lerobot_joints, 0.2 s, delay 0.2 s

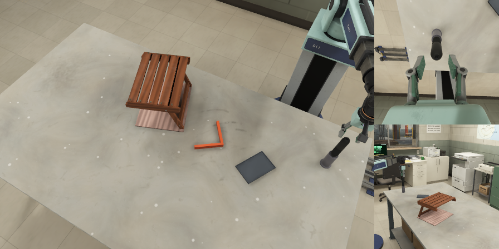R joints -19 96 51 51 -1 -96 13, 575 182 236, 0 0 -100, 12 -99 0, 50. Torso joints 675. Base. Camera 1379 -60 1177, -48 -27 -83, -50 87 0
{"j1.pos": -19.2, "j2.pos": 96.0, "j3.pos": 50.6, "j4.pos": 50.7, "j5.pos": -0.9, "j6.pos": -96.0, "j7.pos": 12.6, "grip.pos": 52, "t1.pos": 675.0, "forward.pos": 0.0, "left.pos": 0.0, "turn_left.pos": 0.0}

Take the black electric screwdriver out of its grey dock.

{"j1.pos": -19.1, "j2.pos": 90.4, "j3.pos": 48.6, "j4.pos": 48.7, "j5.pos": -0.9, "j6.pos": -90.4, "j7.pos": 12.5, "grip.pos": 52, "t1.pos": 675.0, "forward.pos": 0.0, "left.pos": 0.0, "turn_left.pos": 0.0}
